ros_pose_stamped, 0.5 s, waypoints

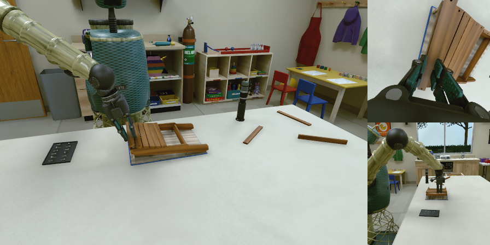R 685 -8 95, 1 29 -96, 3 96 29, 20. Base. Camera 1460 -46 517, -85 29 -45, 31 95 2
pose: {position: {x: 0.6845, y: -0.0084, z: 0.0949}, orientation: {x: 0.017, y: 0.989, z: 0.149, w: 0.003}}
gripper: {position: 0.0204}
base: {forward: 0.0000, left: 0.0000, turn_left: 0.000}

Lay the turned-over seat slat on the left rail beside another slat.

pose: {position: {x: 0.6860, y: -0.0070, z: 0.0896}, orientation: {x: 0.014, y: 0.989, z: 0.145, w: 0.001}}
gripper: {position: 0.0146}
